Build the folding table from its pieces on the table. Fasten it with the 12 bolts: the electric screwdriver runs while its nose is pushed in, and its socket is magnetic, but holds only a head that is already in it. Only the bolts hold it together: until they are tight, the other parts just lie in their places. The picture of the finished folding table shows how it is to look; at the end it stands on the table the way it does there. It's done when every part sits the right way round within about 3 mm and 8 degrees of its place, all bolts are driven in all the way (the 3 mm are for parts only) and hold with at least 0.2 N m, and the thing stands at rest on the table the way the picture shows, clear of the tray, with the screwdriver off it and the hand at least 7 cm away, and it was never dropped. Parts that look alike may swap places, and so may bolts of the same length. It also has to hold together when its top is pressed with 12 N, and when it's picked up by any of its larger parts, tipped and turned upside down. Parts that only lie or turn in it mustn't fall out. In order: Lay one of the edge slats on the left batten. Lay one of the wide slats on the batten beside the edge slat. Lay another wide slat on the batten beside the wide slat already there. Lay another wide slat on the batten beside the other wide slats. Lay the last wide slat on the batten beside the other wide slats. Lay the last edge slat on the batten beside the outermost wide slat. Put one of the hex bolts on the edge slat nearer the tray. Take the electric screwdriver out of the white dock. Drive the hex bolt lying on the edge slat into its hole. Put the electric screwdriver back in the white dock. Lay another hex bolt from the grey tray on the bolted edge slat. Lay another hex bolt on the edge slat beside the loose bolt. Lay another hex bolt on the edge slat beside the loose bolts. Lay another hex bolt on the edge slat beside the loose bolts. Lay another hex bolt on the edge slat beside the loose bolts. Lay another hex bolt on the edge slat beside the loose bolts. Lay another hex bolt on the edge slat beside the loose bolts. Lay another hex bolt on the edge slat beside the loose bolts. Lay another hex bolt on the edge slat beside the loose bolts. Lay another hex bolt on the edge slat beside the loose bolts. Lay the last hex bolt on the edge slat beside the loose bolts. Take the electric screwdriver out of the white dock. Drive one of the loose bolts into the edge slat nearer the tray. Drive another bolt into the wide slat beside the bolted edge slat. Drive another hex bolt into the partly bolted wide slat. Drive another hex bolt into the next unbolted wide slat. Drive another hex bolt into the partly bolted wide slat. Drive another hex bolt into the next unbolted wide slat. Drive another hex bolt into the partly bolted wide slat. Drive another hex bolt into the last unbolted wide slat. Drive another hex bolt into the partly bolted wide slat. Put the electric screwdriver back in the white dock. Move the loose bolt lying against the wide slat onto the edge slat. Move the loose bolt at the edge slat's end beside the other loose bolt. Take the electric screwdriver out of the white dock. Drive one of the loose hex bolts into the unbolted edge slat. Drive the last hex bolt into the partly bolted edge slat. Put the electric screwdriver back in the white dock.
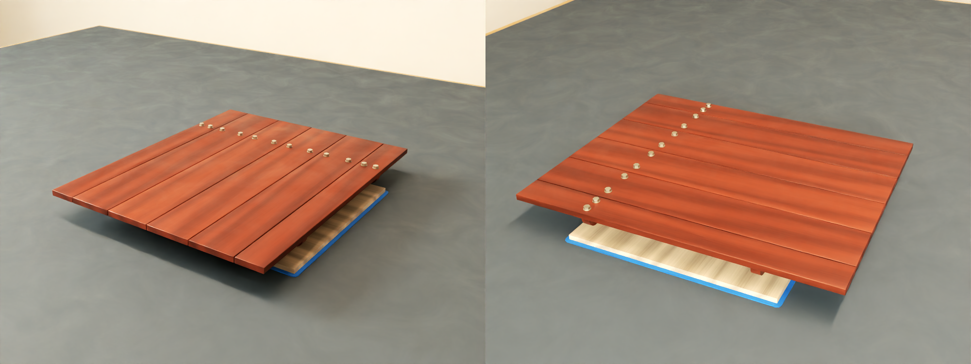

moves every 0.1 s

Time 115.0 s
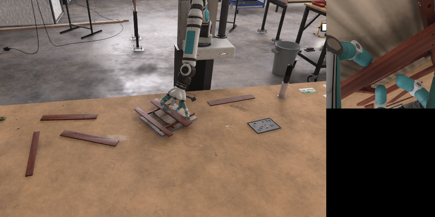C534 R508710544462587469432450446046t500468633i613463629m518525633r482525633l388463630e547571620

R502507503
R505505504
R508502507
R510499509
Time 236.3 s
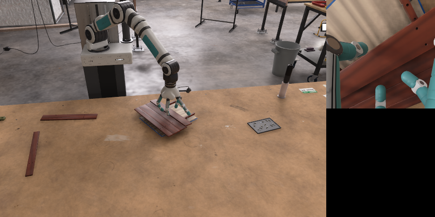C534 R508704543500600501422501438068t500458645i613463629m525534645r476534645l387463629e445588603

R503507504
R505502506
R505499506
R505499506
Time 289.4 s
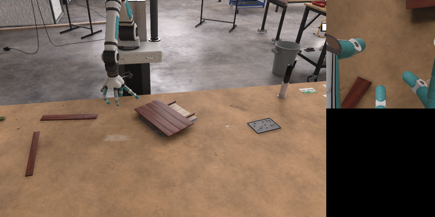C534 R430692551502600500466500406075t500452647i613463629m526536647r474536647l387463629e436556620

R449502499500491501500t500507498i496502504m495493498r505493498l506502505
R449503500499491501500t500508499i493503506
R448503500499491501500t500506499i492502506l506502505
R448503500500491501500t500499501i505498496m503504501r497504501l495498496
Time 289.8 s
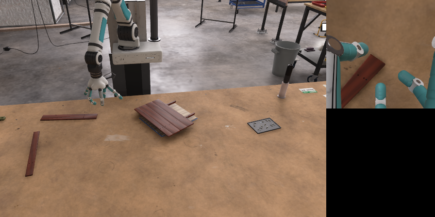C534 R409694550501600499479499402060t500459645i605466636m521530645r479530645l393465634e427558618

R448503500500492500500l494498495
R448502501500492500500
R447501502500491501500t500499501
R447502501500491501500
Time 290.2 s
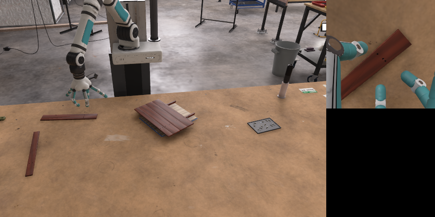C534 R386695550501600499492500400068t500457646i612464630m525534646r475534646l387463629e417562616

R450505500500492501500
R457511499500493501500
R468517500500494501500
R483520501
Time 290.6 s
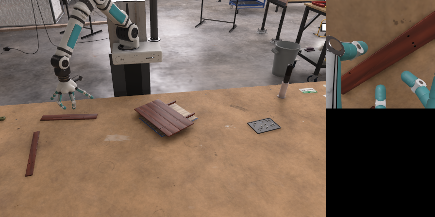C534 R368700549501600500503500400069t500457647i612463629m525534646r475534646l387463629e408568612

R496517501
R501509501
hold
hold
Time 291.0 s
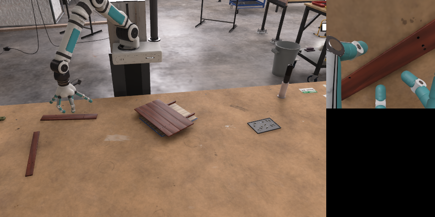C534 R366705549501600500504500400069t500457647i612463629m525534646r475534646l387463629e406571610

hold
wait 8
R500500501
R499504495
R497509488499499500500
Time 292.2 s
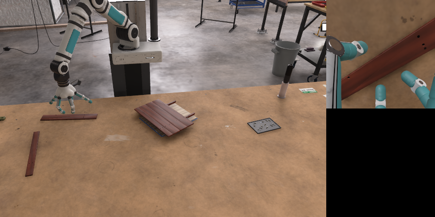C534 R366706548500600500504500400069t500457647i612463629m525534646r475534646l387463629e406571610

R497515484
R498519485500499500500
R499517491
R500512498
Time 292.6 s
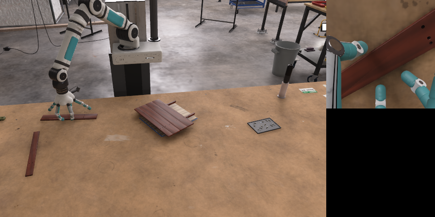C534 R365713542501600500505500400069t500457647i612463629m525534646r475534646l387463629e403578604

R500505501
hold
hold
R501499501t500503500m499498500r501498500
Rt500507500m497495500r503495500
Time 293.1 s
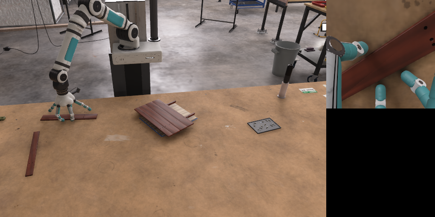C534 R365715542501600500505500400066t500459647i612463629m524533646r476533646l387463629e403579604

Rt500509500m495493500r505493500
Rt500510500m494492500r506492500
Rt500511500m493491500r507491500
Rm493491500r507491500
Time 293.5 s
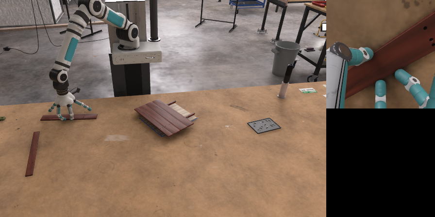C534 R365714542500600499505499400045t500469648i612463629m518525647r482525647l387463629e403579604

Rt500502498i499500501m500500499r500500499l501500501
Rt500503497i496501504m500499498r500499498l505501504
Rt500503497i494502505m500499497r500499497l506502505
Ri494502505m499498498r501498498l506502505
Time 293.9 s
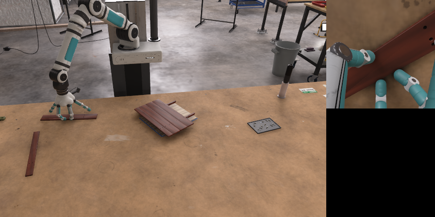C534 R365714542500600500505500400042t500473644i608465633m517525645r483525645l392465633e403579604

Ri494502505m499497499r501497499l506502505
Ri494502505l506502505
Ri494502504l506502504
Ri494502504l506502504
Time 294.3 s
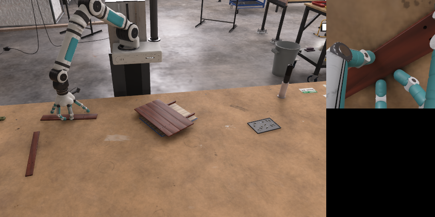C534 R365714542500600500505500400042t500473644i601467639m517525645r483525645l399467639e403579604

Ri494502504l506502504
Ri493502504l507502504
Rl506502504
Rl505502502
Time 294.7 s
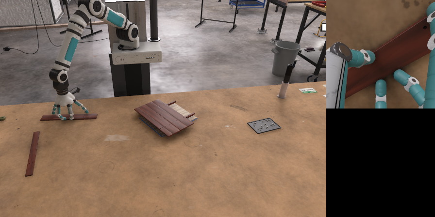C534 R365714542500600500505500400042t500473644i594469643m517525645r483525645l406469643e403579604

Ri496502502l503501502
Rl502501501
R501497501i496501502l503501501
R501493501l501500500
R501488500t500502499l502501500
